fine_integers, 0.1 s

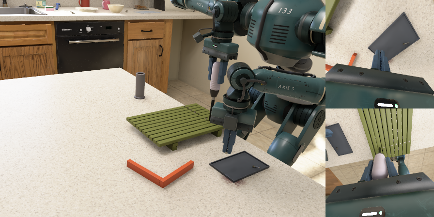R 410 65 193, 0 0 -100, 3 -100 0, 34. L 518 260 61, 0 0 -100, -56 83 0, 2. Base. Camera 1098 768 485, -52 -76 -39, -84 54 7
41023,6504,19321,-31390,-486,28,3373,51812,26004,6131,-9265,30010,-38,168,0,0,0

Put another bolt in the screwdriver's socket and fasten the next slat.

41040,6490,18979,-31399,-483,-1,41,51840,26002,6092,-9256,30035,-62,0,0,0,0
